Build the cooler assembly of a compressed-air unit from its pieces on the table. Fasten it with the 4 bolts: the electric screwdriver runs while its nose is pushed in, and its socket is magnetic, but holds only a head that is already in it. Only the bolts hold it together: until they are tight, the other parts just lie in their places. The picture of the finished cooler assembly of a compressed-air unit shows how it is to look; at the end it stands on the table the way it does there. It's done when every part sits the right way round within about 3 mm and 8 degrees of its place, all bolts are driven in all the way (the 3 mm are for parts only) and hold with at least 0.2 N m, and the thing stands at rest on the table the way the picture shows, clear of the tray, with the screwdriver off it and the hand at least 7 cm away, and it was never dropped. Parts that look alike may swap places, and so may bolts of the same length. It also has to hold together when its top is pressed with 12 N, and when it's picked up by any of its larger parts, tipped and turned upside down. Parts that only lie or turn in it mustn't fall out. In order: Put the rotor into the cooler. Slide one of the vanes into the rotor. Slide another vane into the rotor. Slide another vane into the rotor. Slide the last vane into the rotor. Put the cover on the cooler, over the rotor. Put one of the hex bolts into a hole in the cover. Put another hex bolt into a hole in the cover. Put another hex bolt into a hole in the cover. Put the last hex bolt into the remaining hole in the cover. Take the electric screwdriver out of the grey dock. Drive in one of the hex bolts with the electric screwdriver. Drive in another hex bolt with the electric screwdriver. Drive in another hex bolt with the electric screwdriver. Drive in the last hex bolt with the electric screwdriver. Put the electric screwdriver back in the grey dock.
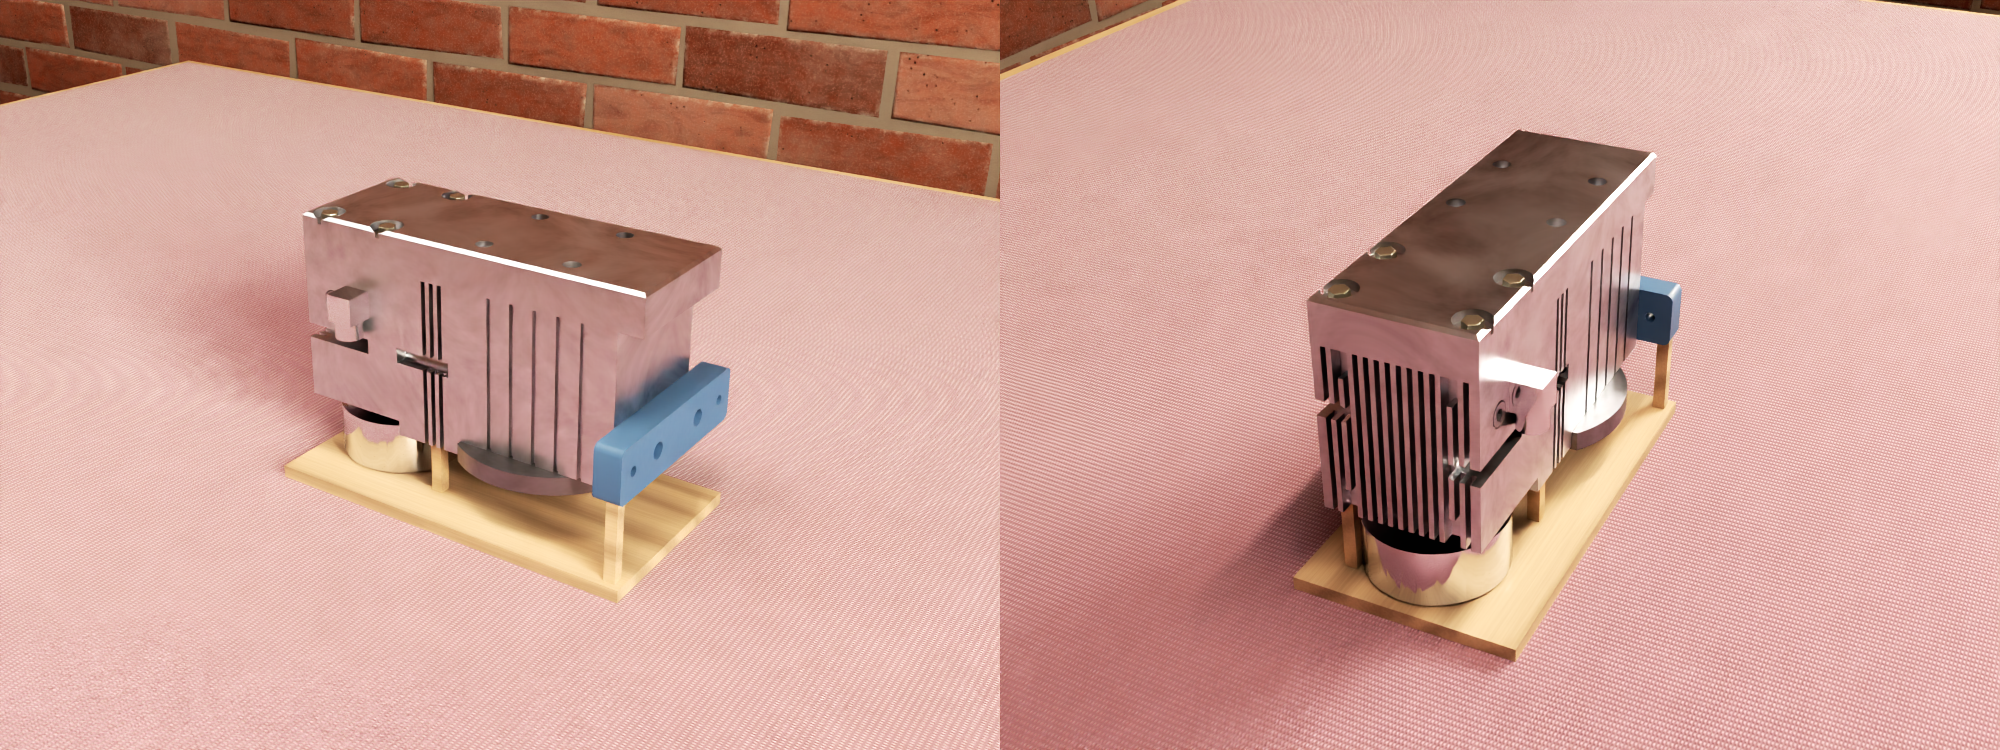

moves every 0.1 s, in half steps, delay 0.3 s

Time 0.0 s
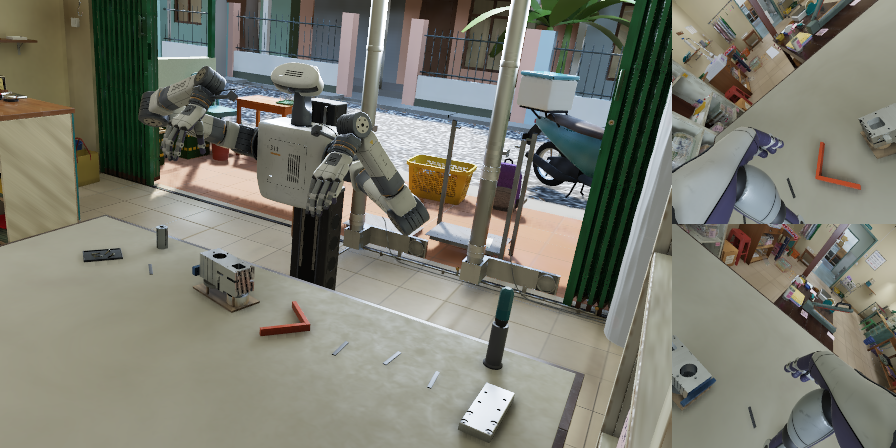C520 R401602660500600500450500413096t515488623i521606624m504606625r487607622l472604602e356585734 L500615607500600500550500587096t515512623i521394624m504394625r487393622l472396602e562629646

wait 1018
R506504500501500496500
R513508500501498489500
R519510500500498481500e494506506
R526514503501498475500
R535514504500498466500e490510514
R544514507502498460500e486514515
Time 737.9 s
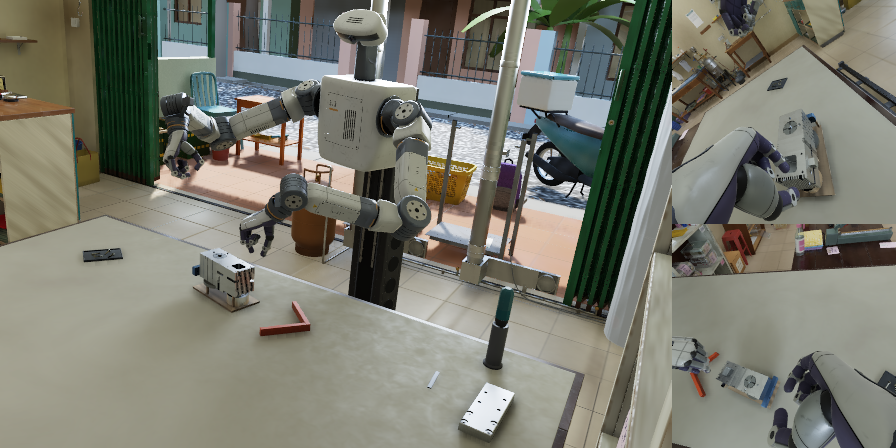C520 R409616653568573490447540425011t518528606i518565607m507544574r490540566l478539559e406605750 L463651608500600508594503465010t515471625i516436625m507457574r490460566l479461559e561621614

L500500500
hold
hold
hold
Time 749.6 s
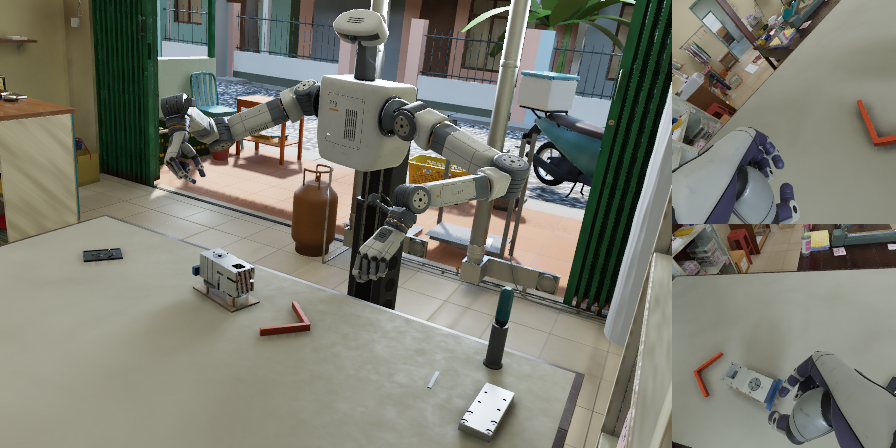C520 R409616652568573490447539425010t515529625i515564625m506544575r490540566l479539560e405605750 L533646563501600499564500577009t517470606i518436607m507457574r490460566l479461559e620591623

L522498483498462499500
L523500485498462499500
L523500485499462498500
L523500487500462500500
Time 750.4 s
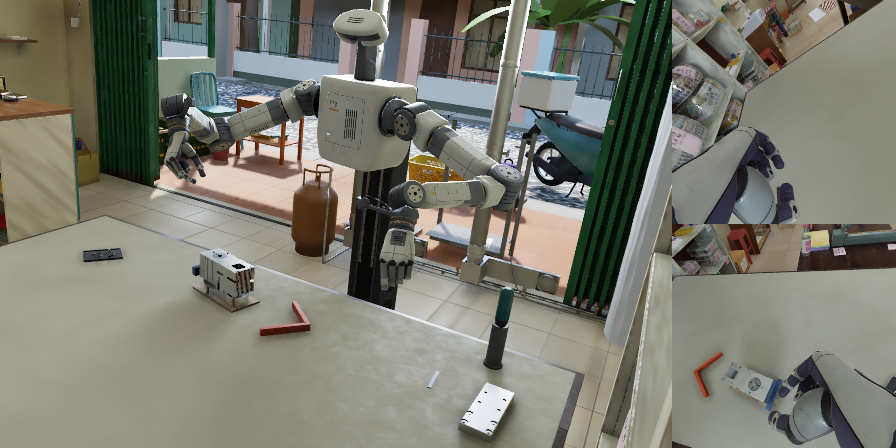C520 R409616652568573490447540425010t515529625i515564625m506544575r490540566l479539560e405605750 L542646557501600499518501598009t517470606i518436607m507457574r490460566l479461559e618598625

L523500487500462500500
L521500485500462500500e478516490
L520500483499462498500
L522500483499460498500
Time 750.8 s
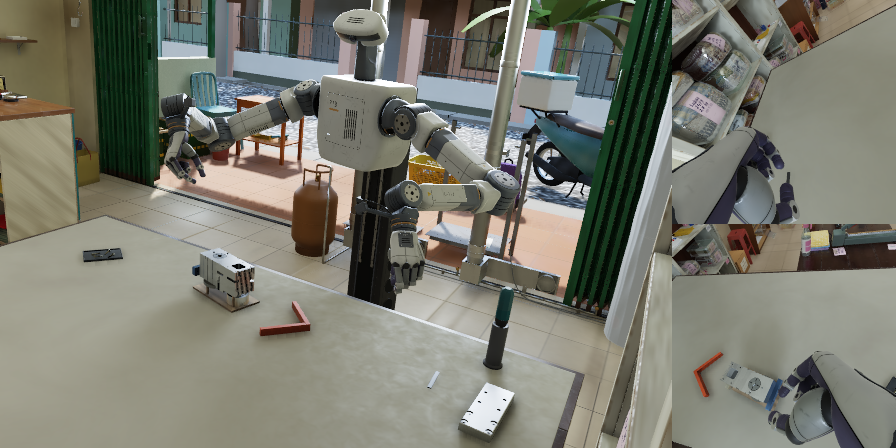C520 R409616652568573490447540425010t515529625i515564625m506544575r490540566l479539560e405605750 L547646555502600499490501600009t517470606i518436607m507457574r490460566l479461559e616602624

L523504485500462500500
L525502486500462500500
L525500486500462500500
L523498485498462499500
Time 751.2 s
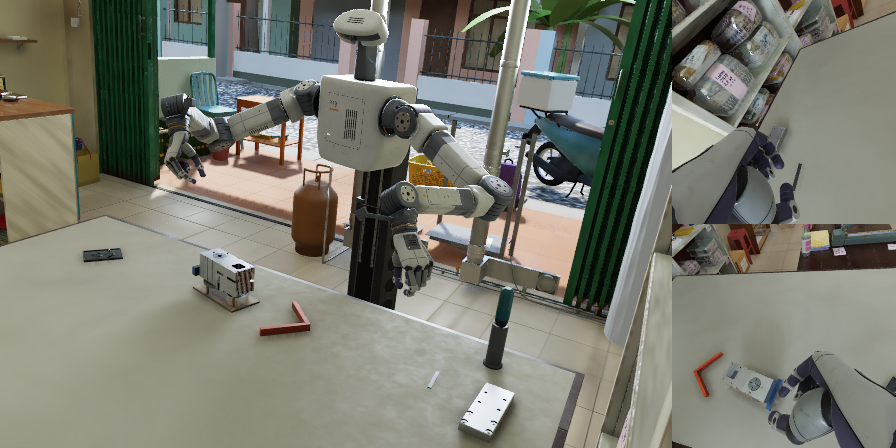C520 R409616652568573490447540425010t515529625i515564625m506544575r490540566l479539560e405605750 L552646551502600499460501592009t517470606i518436607m507457574r490460566l479461559e610607622

L523500485499462498500
L523502485500462500500
L523502485500462500500
L523502485499462498500
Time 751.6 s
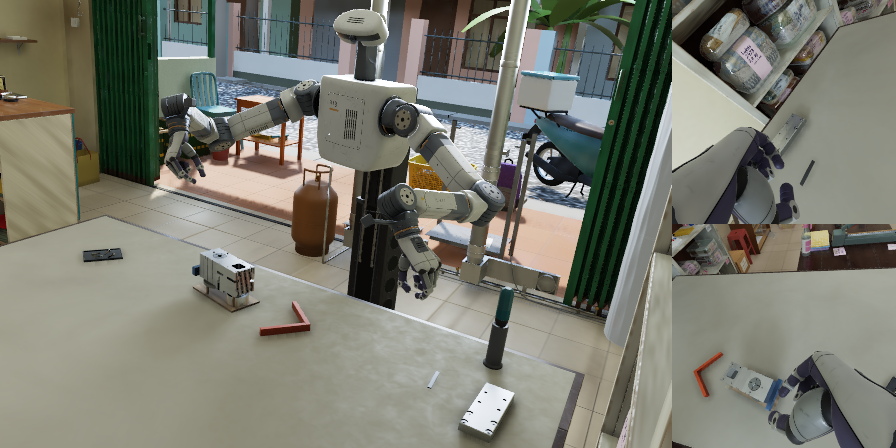C520 R409616652568573490447539425010t515529625i515564625m506544575r490540566l479539560e405605750 L557646548502600499437502577009t517470606i518436607m507457574r490460566l479461559e604610620

L521506485499464498500
L521518487500468500500
L523536487500474500500
L523556485500482500500e488512502
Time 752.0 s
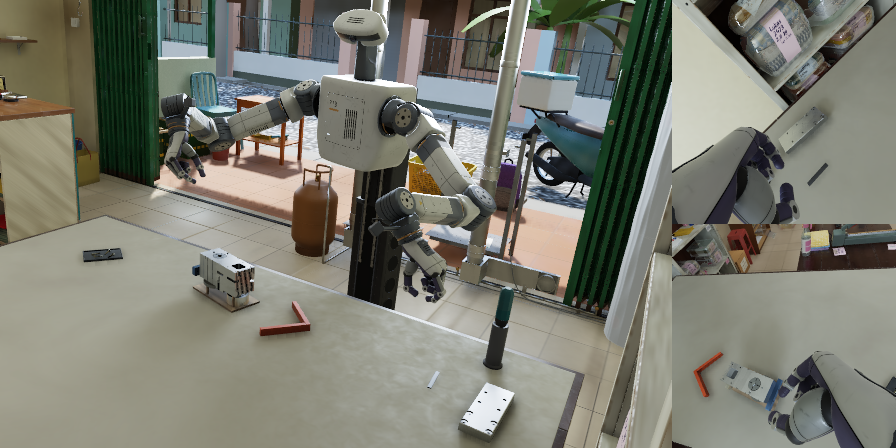C520 R409616652568573490447539425010t515529625i515564625m506544575r490540566l479539560e405605750 L561647545502600499420502560009t517470606i518436607m507457574r490460566l479461559e599612618

L521578485
L521594485498496499500
L522602489
L522598491
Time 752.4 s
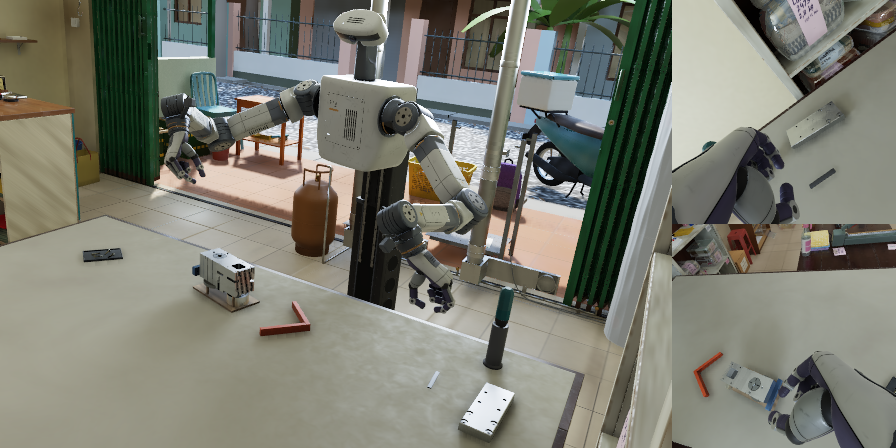C520 R409616652568573490447539425010t515529625i515564625m506544575r490540566l479539560e405605750 L566656542502600500410502543009t517470606i518436607m507457574r490460566l479461559e594616618

L520588492
L516572491
L510550493
L507530496
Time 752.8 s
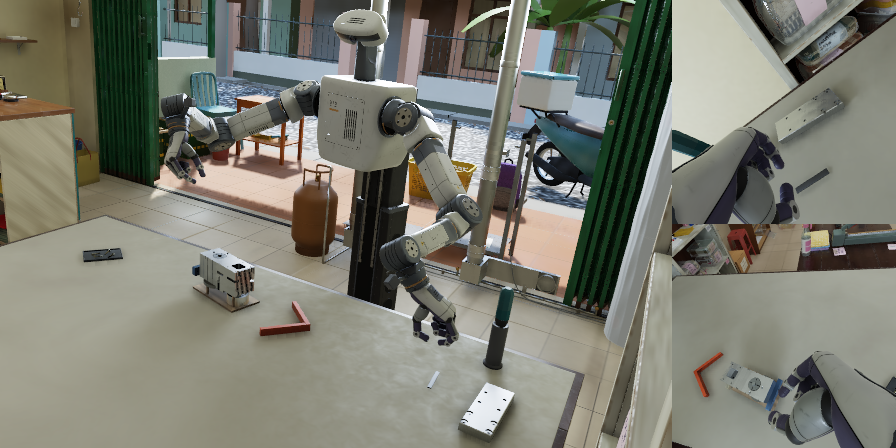C520 R409616652568573490447539425010t515529625i515564625m506544575r490540566l479539560e405605750 L571676540503600500409502542009t517470606i518436607m507457574r490460566l479461559e591621621

hold
L500504500500500500500
hold
L500500500
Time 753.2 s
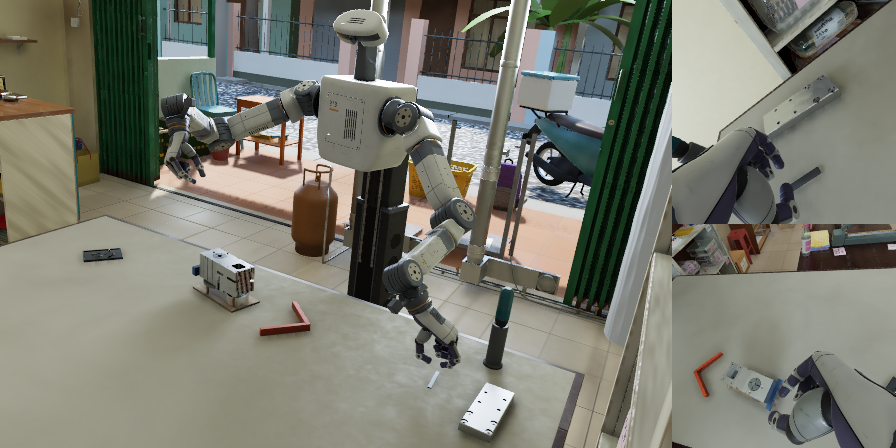C520 R409616652568573490447540425010t515529625i515564625m506544575r490540566l479539560e405605750 L573685538502600499409503542009t517470606i518436607m507457574r490460566l479461559e589623621

hold
hold
hold
hold
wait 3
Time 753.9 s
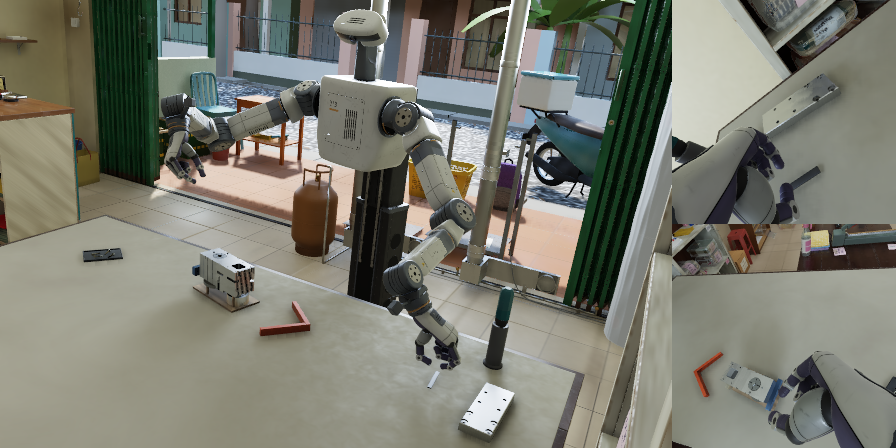C520 R409616652568573490447540425010t515529625i515564625m506544575r490540566l479539560e405605750 L573685538502600499409503542009t517470606i518436607m507457574r490460566l479461559e589623622

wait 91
L500502500
L500508500
L500516500
L501524498
L501526498
L500526500
L500524500
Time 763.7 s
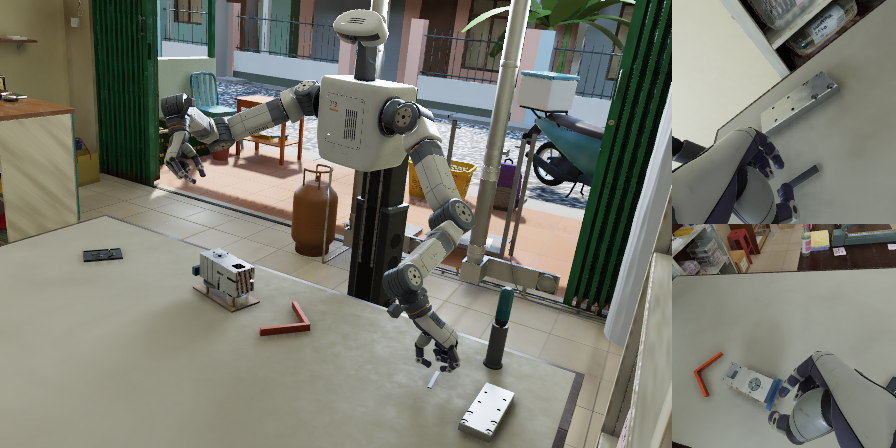C520 R409616652568573490447539425010t515529625i515564625m506544575r490540566l479539560e405605750 L573688538503600499409503542009t517470606i518436607m507457574r490460566l479461559e588623622

L500518500
L500510500
hold
hold
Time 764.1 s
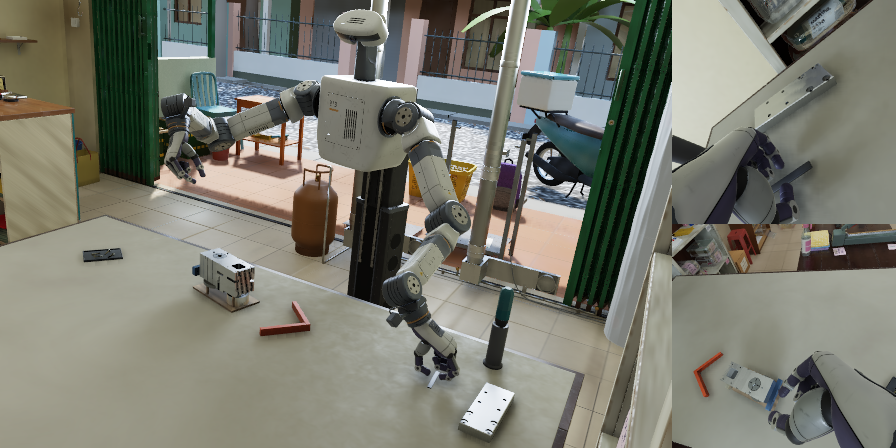C520 R409616652568573490447540425010t515529625i515564625m506544575r490540566l479539560e405605750 L573693538502600499409502542009t517470606i518436607m507457574r490460566l479461559e585625622

L500502500
hold
L500500500
hold
hold
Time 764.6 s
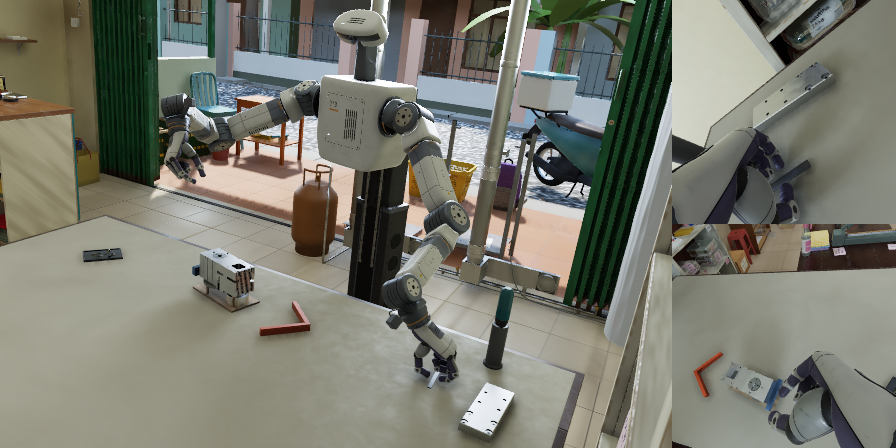C520 R409616652568573490447539425010t515529625i515564625m506544575r490540566l479539560e405605750 L573694538502600499409503542009t517470606i518436607m507457574r490460566l479461559e585625622

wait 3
L500502500
L500504500
L500504500
L500504500
L500504500
L500504500t500499500i500501500
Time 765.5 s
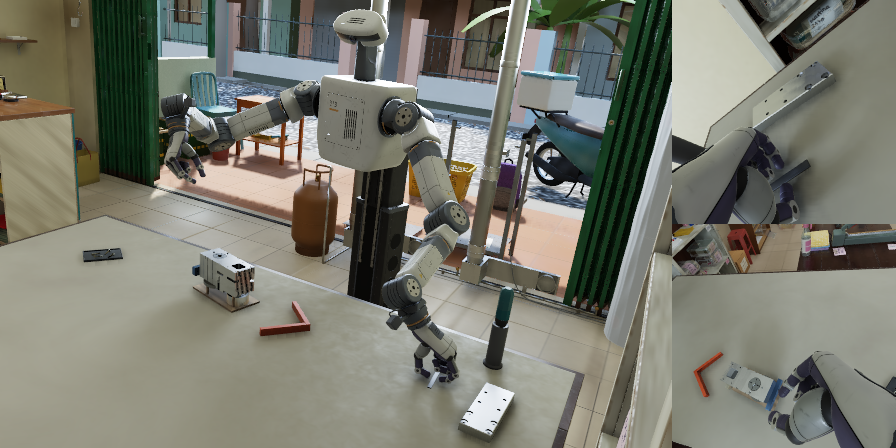C520 R409616652568573490447540425010t515529625i515564625m506544575r490540566l479539560e405605750 L573694538503600499409503542009t517470606i518436607m507457574r490460566l479461559e585625622

Lt501496499i501503499m500499498r500500498l500500499
Li501504499m500500497r500500497l501500497
L500504500t501496499m500500497
Lt500497499i500502499m500500497r500500497l501500497
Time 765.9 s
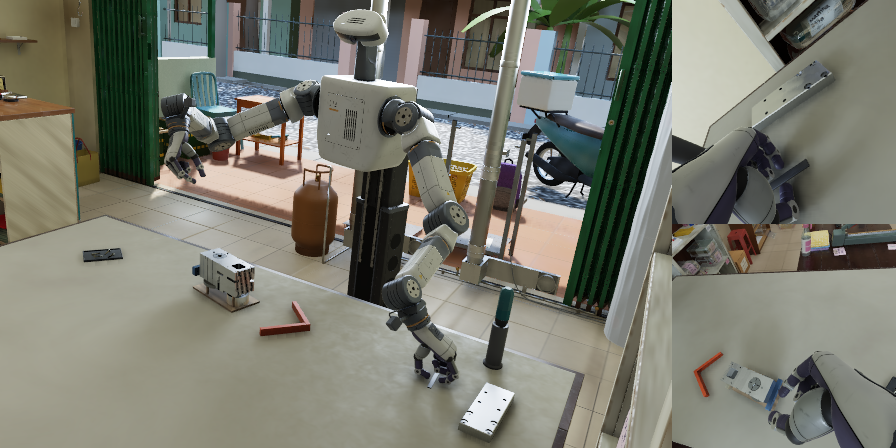C520 R409616652568573490447539425010t515529625i515564625m506544575r490540566l479539560e405605750 L573695538502600499409502542008t517470606i518437607m507457573r490460566l479461559e585625622

Li500502500m500500497r500500497
Lt500498500i500502500m500500497l500500498
L500504500m500500497r499500497l500500498
Lt500503502i500498502m499500505r499500504l500500504
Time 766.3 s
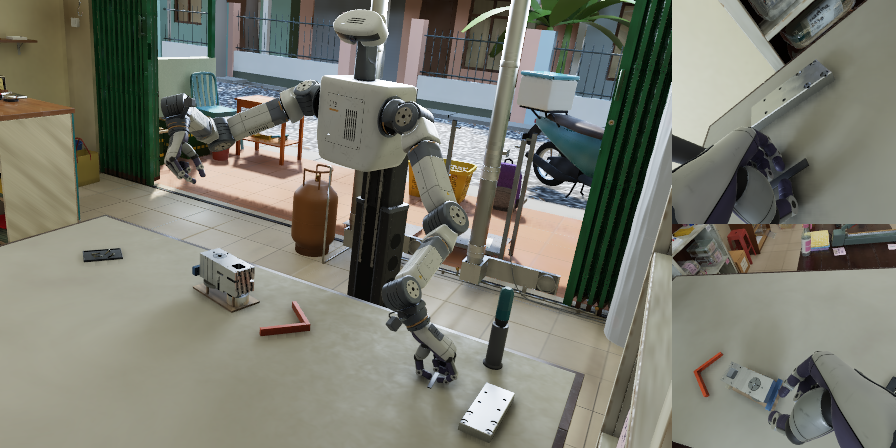C520 R409616652568573490447539425010t515529625i515564625m506544575r490540566l479539560e405605750 L573695538502600499409503542002t518465605i518440606m507457570r491460562l479461556e585625622

Li499497502
Lt500501501i500499501m500500506r500500505
Lt500498500i500502500m500499500r500499500l500499500
Lt500497499i500503499m500500497r500500497l500500497
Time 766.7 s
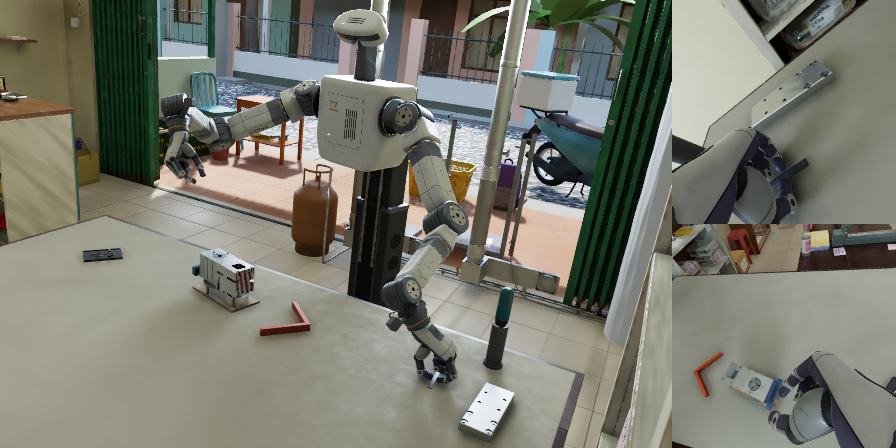C520 R409616652568573490447539425010t515529625i515564625m506544575r490540566l479539560e405605750 L573695538503600499409503542001t518465605i519440607m506457572r490460564l479461558e584625622

L500504500
Li500503499m500500497r500500497l501500498
Lt500498500m500500497r500500497l501499498
Lm500500497l501499498
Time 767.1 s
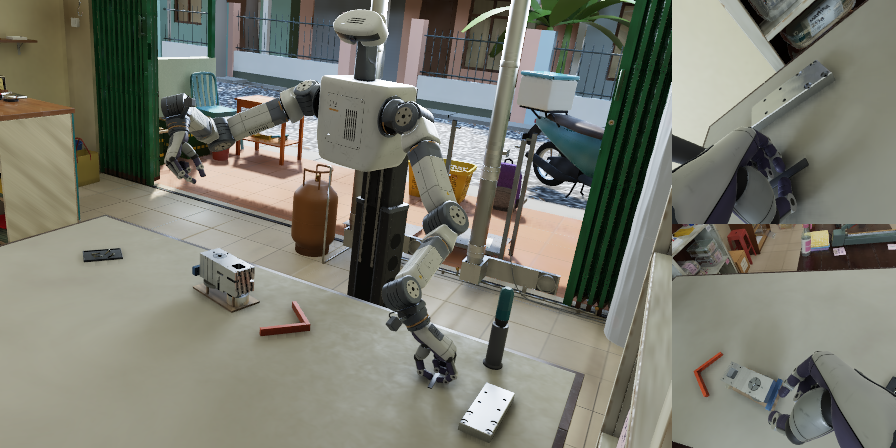C520 R409616652568573490447539425010t515529625i515564625m506544575r490540566l479539560e405605750 L573695538503600499409503542000t518463605i518441606m506457571r490460563l479461557e584625622

Lm500500497r500499497l500500498
Lm500500497l500500498
Lr500499498l500499498
Lm500499498r500499498
Le464536526
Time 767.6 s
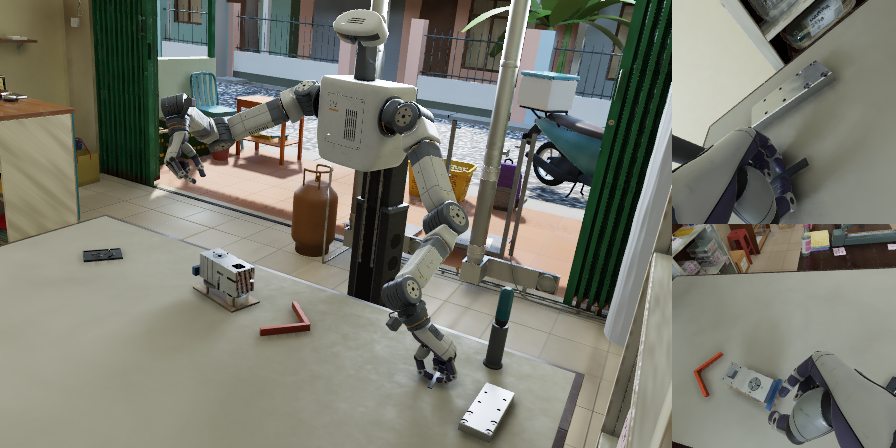C520 R409616652568573490447539425010t515529625i515564625m506544575r490540566l479539560e405605750 L573695538503600499409503542000t518463605i518441606m506457567r490460560l479460554e584625622

Lt500498499r500499499l500499499
hold
Li500503500
hold
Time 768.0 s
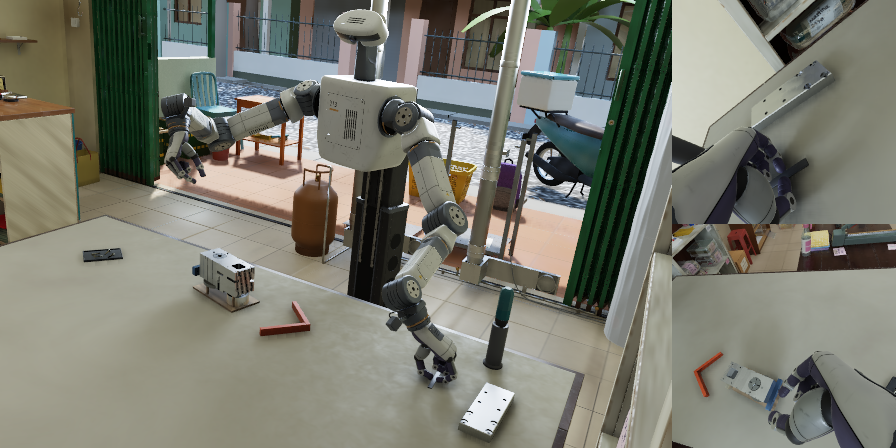C520 R409616652568573490447539425010t515529625i515564625m506544575r490540566l479539560e405605750 L573695538502600499409502542000t518463605i518442607m506456564r490458557l479459552e582628623

hold
Lt500497499
hold
hold
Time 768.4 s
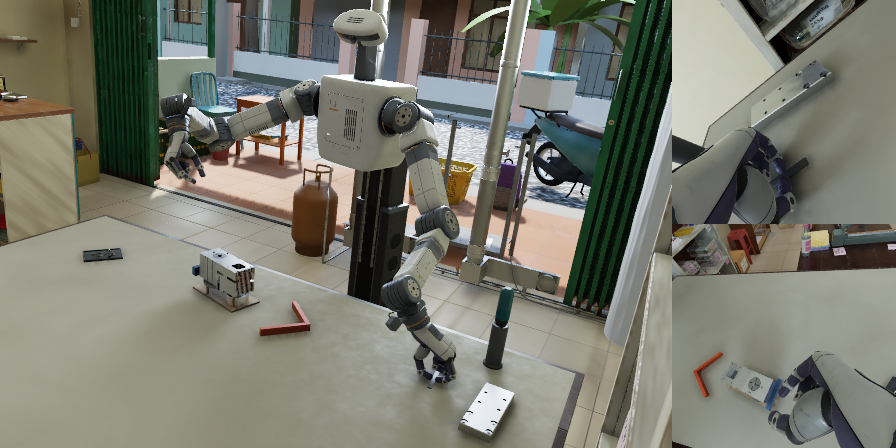C520 R409616652568573490447539425010t515529625i515564625m506544575r490540566l479539560e405605750 L573695538502600499409503542000t518463605i519443607m506456564r490458557l478458551e580630625

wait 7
R501500498 L500502500
R505500494501502502500 L500496500
R507498489503506503500 L500486500501500502500
R512496486504508505500 L501472502t500496499i501503499
R516496485504510507500 L495454506497502503500
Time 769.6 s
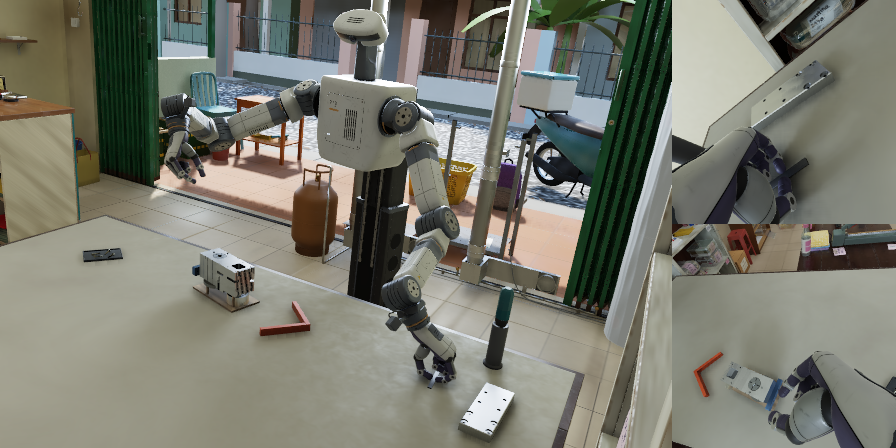C520 R409616652568573490447539425010t515529625i515564625m506544575r490540566l479539560e405605750 L573695538503600499409503542000t518463605i519442607m506456564r490458557l478458551e580630625

R519498481507512508500 L488440510495504506500i501504498
R521498479507512508500 L481426514494506508500
R520496477507512508500 L478418517493508511500
R518496478507514508500 L475412520491510513500
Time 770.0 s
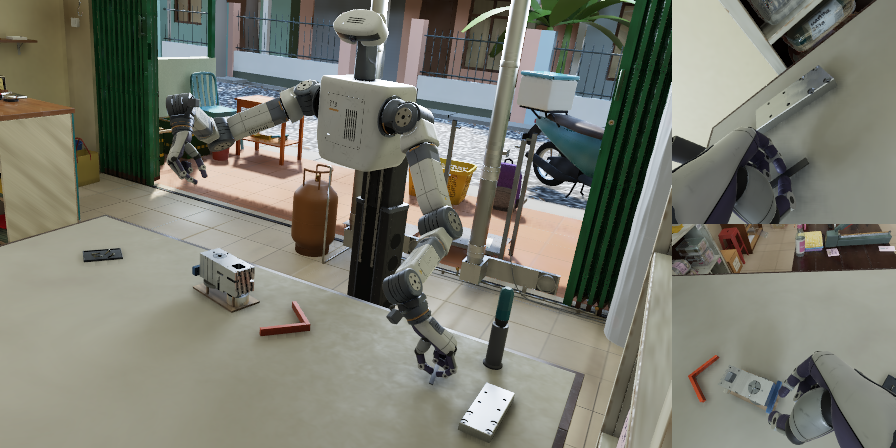C520 R411616649565575489442539429010t515529625i515564625m506544575r490540566l479539560e405604748 L573689539501600499409502542000t518462606i519442608m506456564r490458557l478458551e583630626

R518494478507514510500 L474404523490512514500e542492514
R521496479507514510500 L470404526490512514500
R521498479507512508500 L466410525490512514500
R518496478507512508500 L458426527490510514500
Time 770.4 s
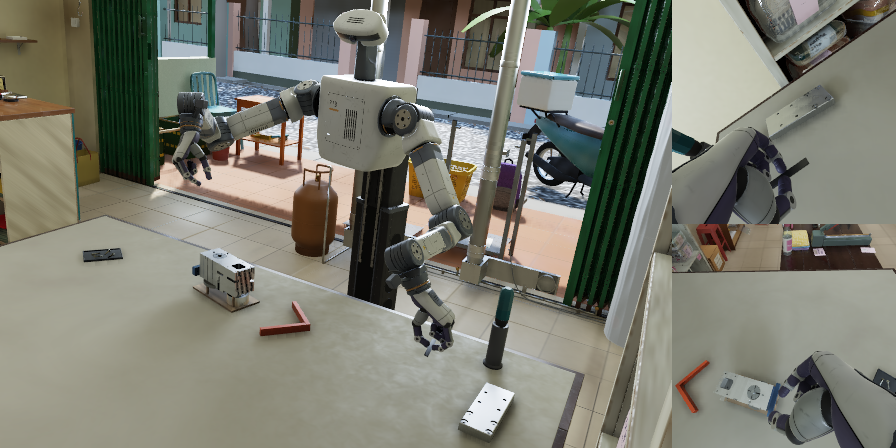C520 R415615645559580487433539436010t515529625i515564625m506544575r490540566l479539560e406603743 L568673542494600493412498547000t518462606i519442608m506456564r490458557l478458551e591630630

R516494478507514508500 L449442532488510516500
R518494478507514508500 L438462544488512516500e502514520
R521496479507512508500 L429476553488514516500
R521498479507512510500 L420486558488514516500
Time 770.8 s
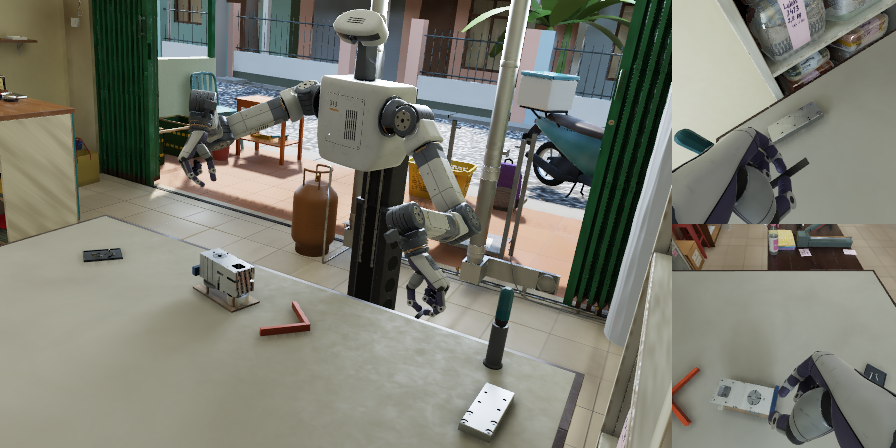C520 R419614640552584486424537446010t515529625i515564625m506544575r490540566l479539560e407600735 L559653548482597485417494555000t518462606i519442608m506456564r490458557l478458551e596630633

R518498478507514510500 L415494557488512516500
R518498478507514508500 L413496558488512516500e482528529
R520498475507514508500 L416496559488512516500
R520496477507514508500 L420496558486514517500
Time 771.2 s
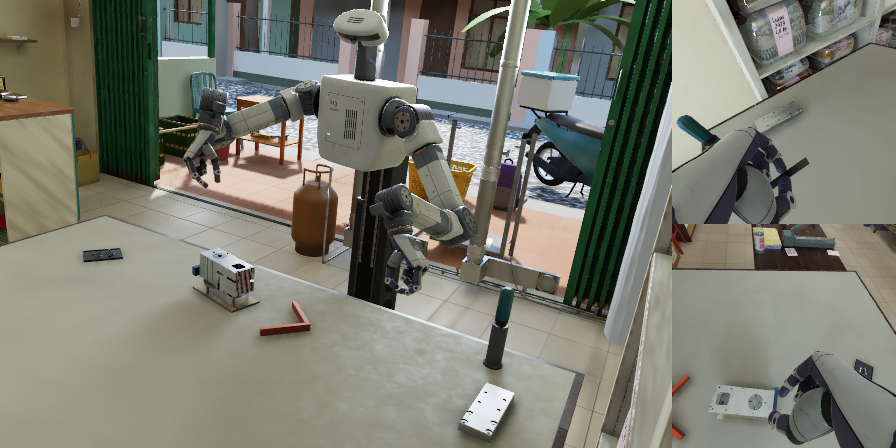C520 R422614636546588485418535454010t515529625i515564625m506544575r490540566l479539560e408599729 L546648557471593479423490563000t518462606i519442608m506456564r490458557l478458551e595633637

R520496477507512510500 L419496556486514517500e480524529
R519496480505512509500 L418496554488512516500
R519500480505512509500 L416494553488512516500
R518504484504510507500 L413494556486514517500e473520527
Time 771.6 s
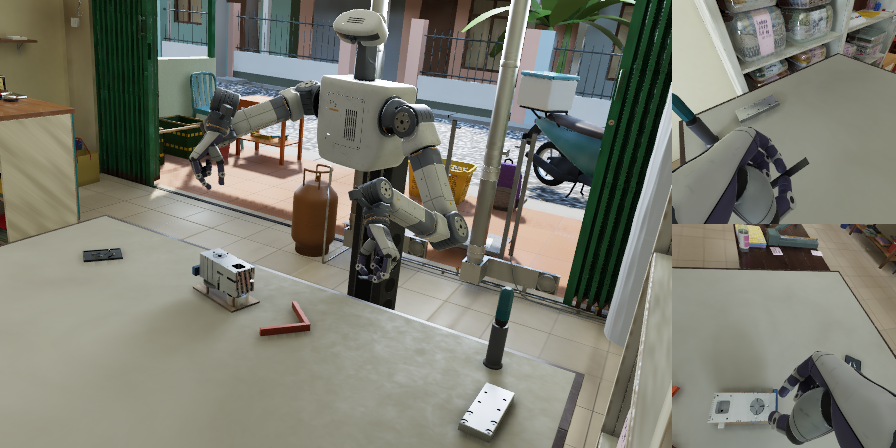C520 R426613631538591485411531466010t515529625i515564625m506544575r490540566l479539560e412595719 L526647570457586473431488571000t518462606i519442608m506456564r490458557l478458551e590640645

R515508489504508505500 L413496558486514517500
R514516498503506503500 L416498559488514516500
R510522505 L418496559488512516500e471518528
R509526508 L417496557486512517500
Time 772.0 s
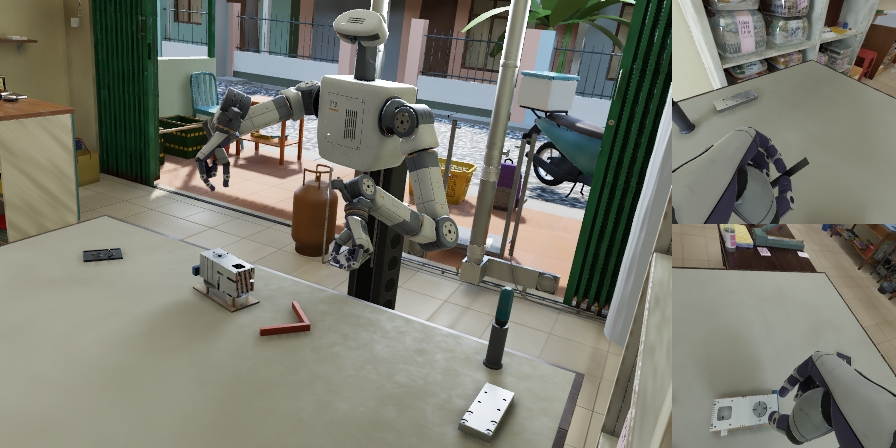C520 R429613627532594486408527473010t515529625i515564625m506544575r490540566l479539560e415594714 L510645580447579470438488577000t518462606i519442608m506456564r490458557l478458551e585643649

R506524506 L419498556486514517500
R506520506 L418498559486514517500e471516530
R504512505 L420496558488512516500
L418496559488514516500e466512525
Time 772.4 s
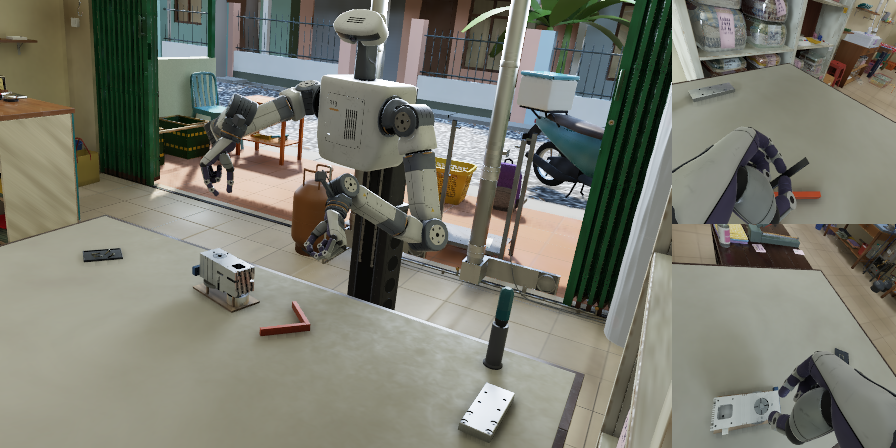C520 R432617628530594486407526476010t515529625i515564625m506544575r490540566l479539560e416596714 L492644592436570468446489584000t518462606i519442608m506456564r490458557l478458551e579647655

R500502500 L415498557486514517500
L415498556486514517500e463508522
L413496556487512519500e464502499
L415496556488512516500e466496477
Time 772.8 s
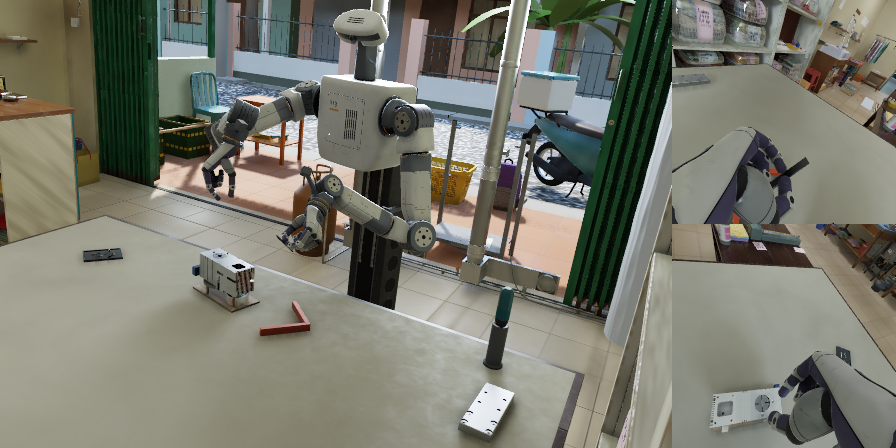C520 R433620628530594486407526476010t515529625i515564625m506544575r490540566l479539560e416598715 L472643606424558470457491590000t518462606i519442608m506456564r490458557l478458551e570651662

L415498556488514516500e464492465
L419498550488514516500e461494481
L428498545490512514500
L445496538493508511500
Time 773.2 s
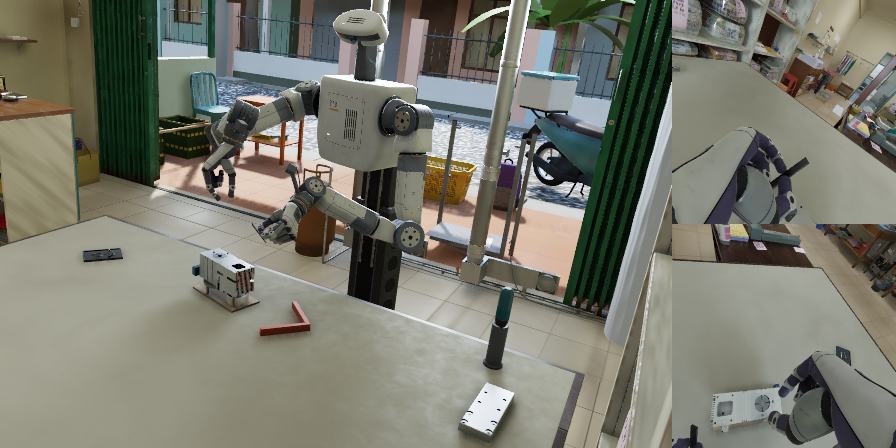C520 R433620628530594486407526476010t515529625i515564625m506544575r490540566l479539560e416598715 L456642616417547471465495593000t518462606i519442608m506456564r490458557l478458551e564651661

L463496528494506508500e476500505
L481496514
L495500504
L500500500
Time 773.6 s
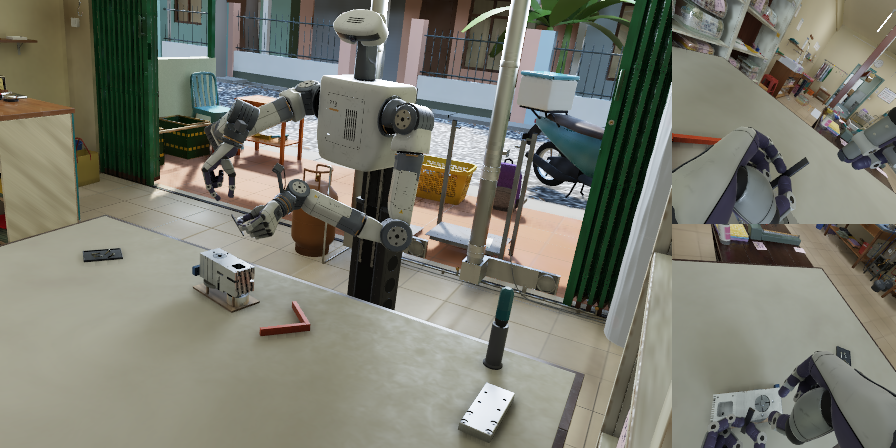C520 R433620628530594486407526476010t515529625i515564625m506544575r490540566l479539560e416598715 L440641626410536475473499596000t518462606i519442608m506456564r490458557l478458551e554650661

hold
L500500500
hold
hold
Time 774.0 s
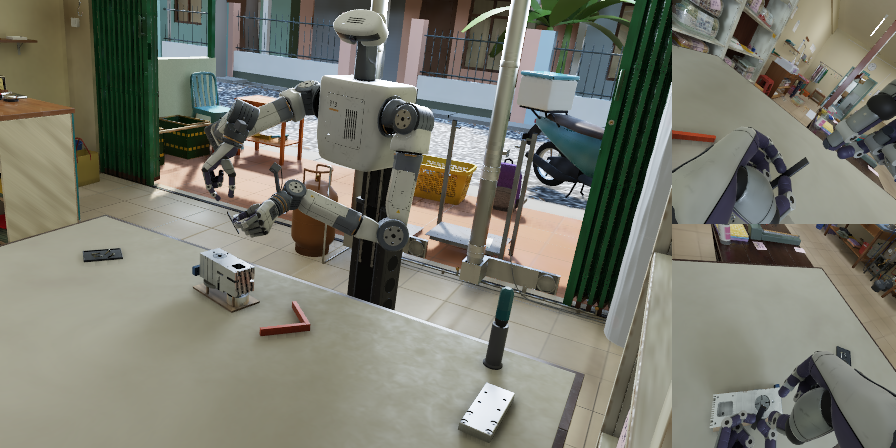C520 R433620628530594486407526476010t515529625i515564625m506544575r490540566l479539560e416598715 L439641628409535476474500597000t518462606i519442608m506456564r490458557l478458551e554650660

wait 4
Li501504497
hold
hold
Li500504498
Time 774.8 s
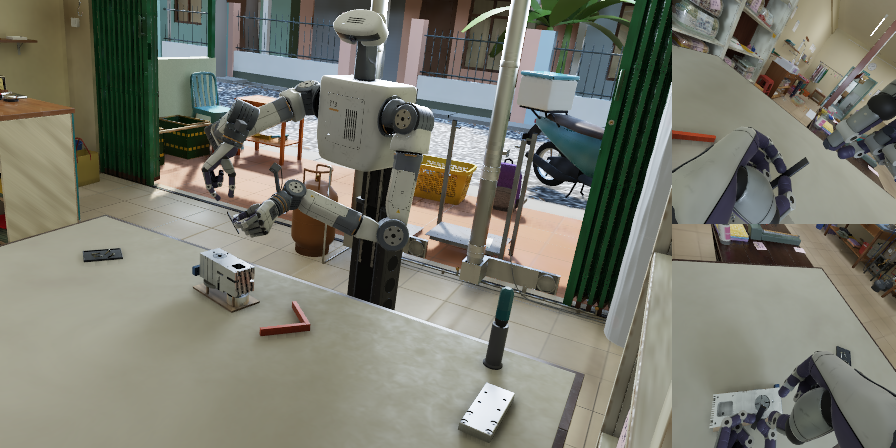C520 R433620628530594486407526476010t515529625i515564625m506544575r490540566l479539560e416598715 L439641627409535476474500597000t518462606i519443608m506456564r490458557l478458551e554650660

hold
hold
hold
hold
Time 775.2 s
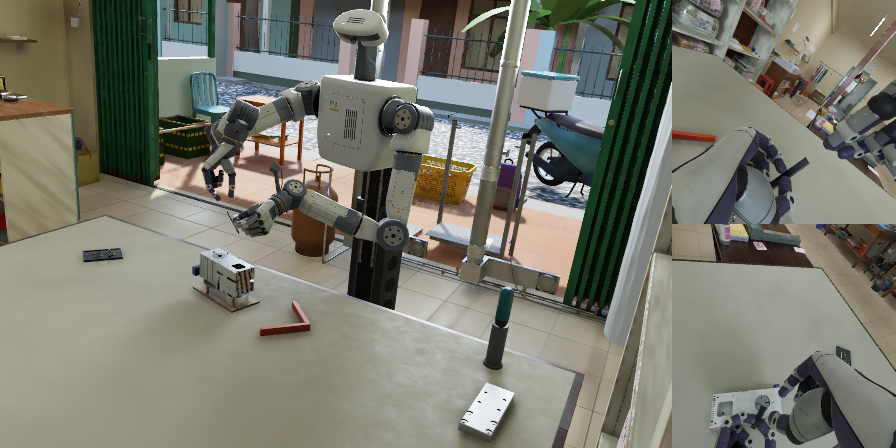C520 R433620628530594486407526476010t515529625i515564625m506544575r490540566l479539560e416598715 L439641627409535476474500597000t518462606i519443607m506456564r490458557l478458551e554650660

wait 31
Lt500496498
hold
hold
hold
hold
hold
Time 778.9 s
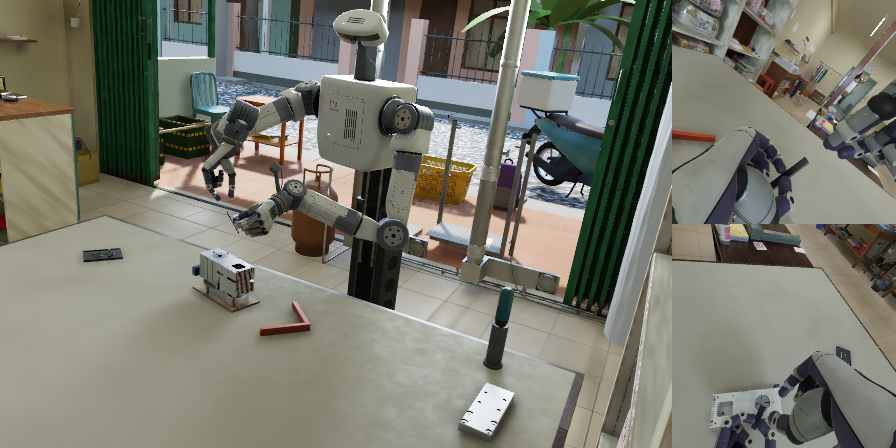C520 R433620628530594486407526476010t515529625i515564625m506544575r490540566l479539560e416598715 L439641627409535476474500597000t518462606i518443607m506456564r490458557l478458551e554650660

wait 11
Li501504499
hold
hold
hold
hold
hold
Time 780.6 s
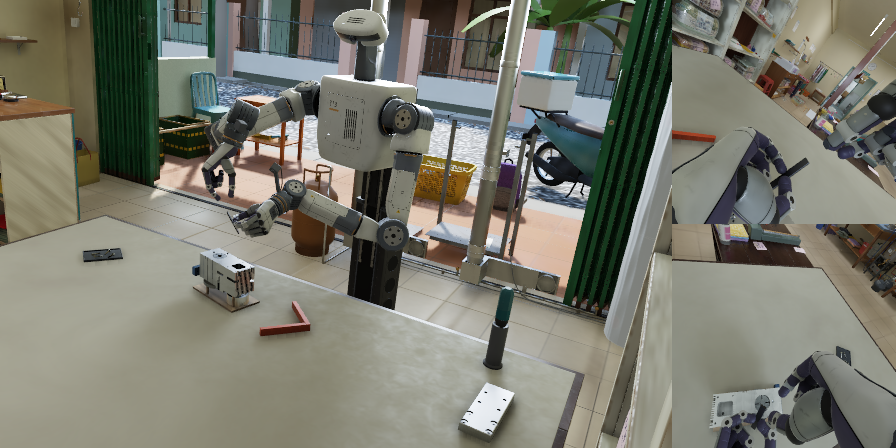C520 R433620628530594486407526476010t515529625i515564625m506544575r490540566l479539560e416598715 L439641627409535476474500597000t518462606i519443608m506456564r490458557l478458551e554650660

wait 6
Li500504497
hold
hold
hold
